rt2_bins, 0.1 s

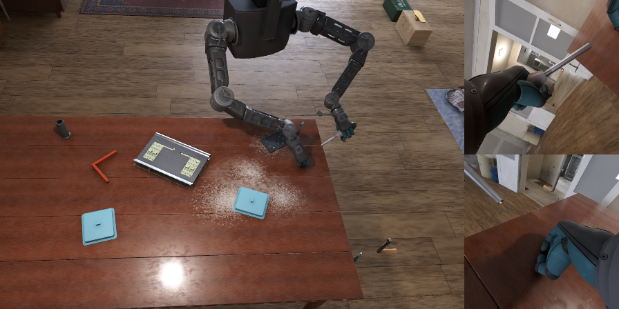R 599 44 -3, -2 28 -96, 100 7 0, 3, tips 17 34 106, 18 60 108, 6 43 70, -10 40 66. L 618 269 110, 60 32 -74, -80 34 -50, 0, tips 36 -63 103, 20 -35 71, 5 -33 71, -9 -31 65. Base. Camera 1379 -784 1419, -53 28 -80, 37 93 8

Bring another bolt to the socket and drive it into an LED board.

0 128 126 128 122 127 128 248 128 128 128 128 128 128 128 128 128 128 128 128 129 119 117 128 128 128 255 128 128 128 128 128 128 128 128 128 128 128 128 128 128 128
